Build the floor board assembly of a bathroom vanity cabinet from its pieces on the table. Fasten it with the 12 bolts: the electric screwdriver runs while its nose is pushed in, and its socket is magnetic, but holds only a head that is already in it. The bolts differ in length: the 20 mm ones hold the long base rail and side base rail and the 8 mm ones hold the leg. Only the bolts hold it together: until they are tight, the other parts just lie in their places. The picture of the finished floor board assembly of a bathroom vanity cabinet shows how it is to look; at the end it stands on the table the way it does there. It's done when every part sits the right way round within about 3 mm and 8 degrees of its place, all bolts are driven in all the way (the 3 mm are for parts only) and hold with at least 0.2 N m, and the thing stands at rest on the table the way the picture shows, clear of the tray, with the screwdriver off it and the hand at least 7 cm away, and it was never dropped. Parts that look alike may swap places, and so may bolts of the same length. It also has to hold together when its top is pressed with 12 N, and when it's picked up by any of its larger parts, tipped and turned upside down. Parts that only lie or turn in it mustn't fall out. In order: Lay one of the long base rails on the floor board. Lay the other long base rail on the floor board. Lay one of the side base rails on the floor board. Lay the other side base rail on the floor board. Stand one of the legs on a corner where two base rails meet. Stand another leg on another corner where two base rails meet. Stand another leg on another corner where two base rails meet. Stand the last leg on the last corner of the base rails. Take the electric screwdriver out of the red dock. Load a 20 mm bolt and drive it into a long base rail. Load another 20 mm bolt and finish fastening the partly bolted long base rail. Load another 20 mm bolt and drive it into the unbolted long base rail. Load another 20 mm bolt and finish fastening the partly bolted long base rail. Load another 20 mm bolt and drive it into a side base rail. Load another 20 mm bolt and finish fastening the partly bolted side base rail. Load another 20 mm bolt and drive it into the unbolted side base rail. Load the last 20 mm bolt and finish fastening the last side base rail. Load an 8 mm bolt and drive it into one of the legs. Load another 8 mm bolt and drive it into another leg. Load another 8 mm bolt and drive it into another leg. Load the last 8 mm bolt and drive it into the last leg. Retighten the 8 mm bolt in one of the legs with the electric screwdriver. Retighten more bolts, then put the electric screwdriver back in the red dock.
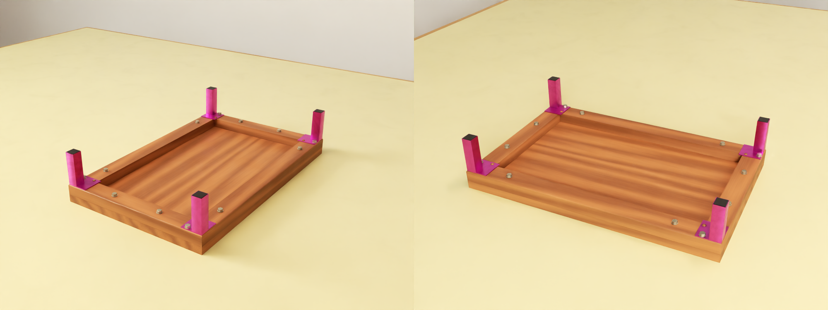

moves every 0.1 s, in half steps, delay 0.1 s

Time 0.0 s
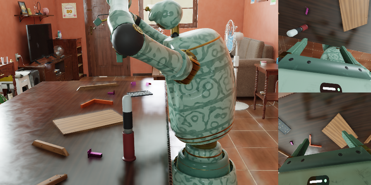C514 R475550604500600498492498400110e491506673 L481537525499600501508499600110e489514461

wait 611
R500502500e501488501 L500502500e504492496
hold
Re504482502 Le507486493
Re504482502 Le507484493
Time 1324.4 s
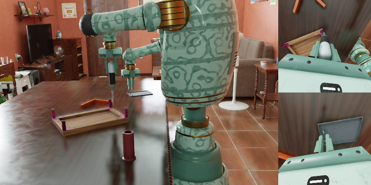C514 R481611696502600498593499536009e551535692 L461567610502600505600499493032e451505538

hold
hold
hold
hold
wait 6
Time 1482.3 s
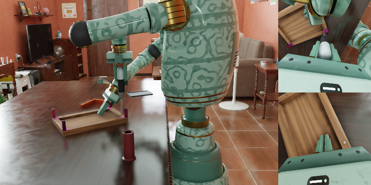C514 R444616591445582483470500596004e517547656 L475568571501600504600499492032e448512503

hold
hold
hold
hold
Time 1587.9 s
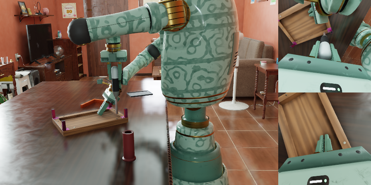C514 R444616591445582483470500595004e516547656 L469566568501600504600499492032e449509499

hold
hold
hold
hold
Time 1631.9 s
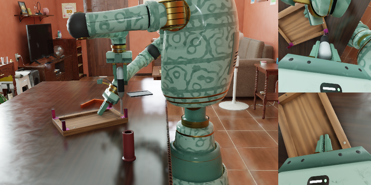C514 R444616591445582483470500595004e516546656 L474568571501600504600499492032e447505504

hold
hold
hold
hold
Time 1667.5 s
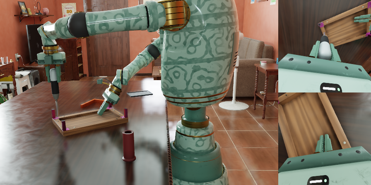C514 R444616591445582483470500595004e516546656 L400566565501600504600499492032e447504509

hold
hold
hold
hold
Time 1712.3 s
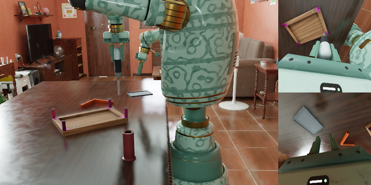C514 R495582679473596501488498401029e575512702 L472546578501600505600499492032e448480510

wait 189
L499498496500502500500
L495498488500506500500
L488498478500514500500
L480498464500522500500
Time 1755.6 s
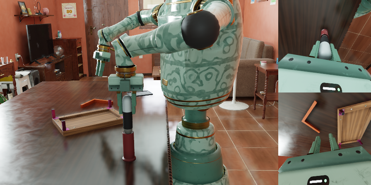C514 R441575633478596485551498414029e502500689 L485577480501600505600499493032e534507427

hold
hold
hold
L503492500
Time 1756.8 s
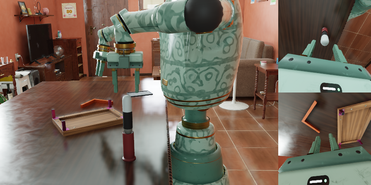C514 R441575633478596485551498414029e502500689 L485556480500600505600500493058e535497426

L499488499
hold
hold
L501500501
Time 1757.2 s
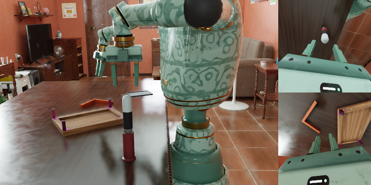C514 R441575633478596485551498414029e502500689 L485553480502600505600499493058e535495426

hold
hold
hold
hold
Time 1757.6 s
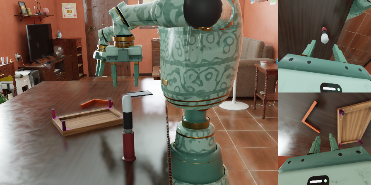C514 R441575633478596485551498414029e502500689 L485553480502600505600499493058e534495426

hold
hold
hold
hold
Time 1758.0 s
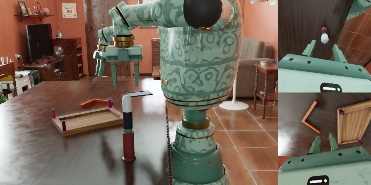C514 R441575633478596485551498414029e502500689 L485553480502600505600499493058e534495426

done
